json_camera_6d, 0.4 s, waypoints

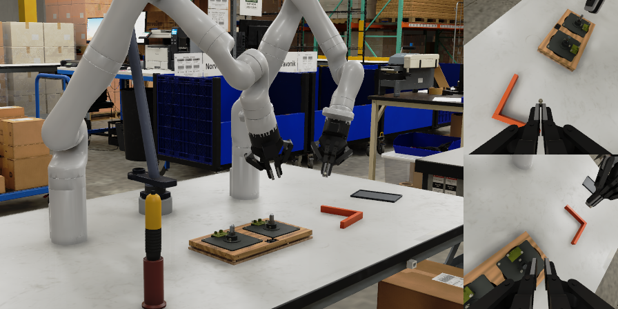R 110 40 1656, 24 77 59, 95 -31 1, 11. L 277 40 1850, -26 92 -29, -95 -20 22, 2. Camera 1275, 1 -98 -18
{"right": {"position": [0.110, 0.040, 1.656], "rotation": [-0.193, -0.563, 0.804, 0.951, -0.310, 0.011], "gripper": 0.011}, "left": {"position": [0.277, 0.040, 1.850], "rotation": [-0.143, -0.337, -0.931, -0.954, -0.203, 0.220], "gripper": 0.002}}

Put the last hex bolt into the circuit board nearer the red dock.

{"right": {"position": [0.172, 0.028, 1.711], "rotation": [0.161, -0.725, 0.670, 0.943, -0.088, -0.322], "gripper": 0.011}, "left": {"position": [0.253, 0.041, 1.818], "rotation": [-0.391, -0.454, -0.801, -0.871, -0.099, 0.481], "gripper": 0.000}}
